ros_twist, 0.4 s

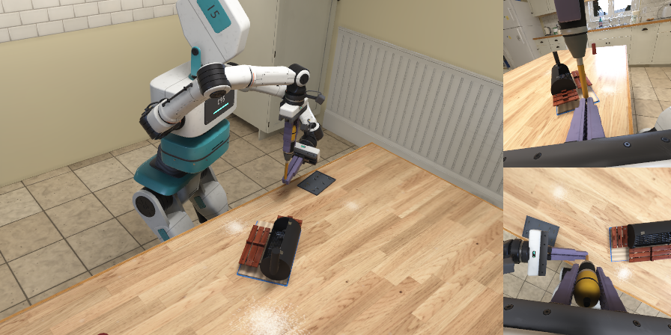R 429 1 271, 0 -1 -100, 0 -100 1, 36. L 429 12 118, 0 -94 -35, -100 0 0, 3. Base. Camera 935 -1310 1094, -37 75 -55, 88 48 6

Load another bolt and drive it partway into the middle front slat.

right_twist: {linear: {x: 0.002, y: -0.001, z: -0.002}, angular: {x: 0.00, y: 0.00, z: 0.00}}
right_gripper: {position: 0.026}
left_twist: {linear: {x: -0.001, y: -0.007, z: -0.004}, angular: {x: -0.51, y: 0.00, z: 0.01}}
left_gripper: {position: 0.005}
cmd_vel: {linear: {x: 0.000, y: 0.000}, angular: {z: 0.000}}
